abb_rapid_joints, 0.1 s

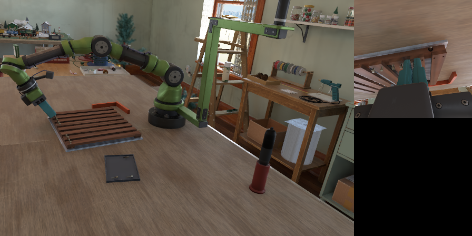R joints 8 66 0 46 -50 125 -55, 468 -92 47, -54 -3 -84, 6 -100 0, 6. Camera 584 1042 476, -49 -80 -36, -87 48 11
MoveAbsJ [8.0,65.5,-0.4,46.3,-50.1,124.9,-55.0], vmax, fine, tool0;
g_MoveTo 6.0;

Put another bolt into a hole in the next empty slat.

MoveAbsJ [8.1,65.9,-0.3,46.3,-49.7,124.3,-54.6], vmax, fine, tool0;
g_MoveTo 0.1;
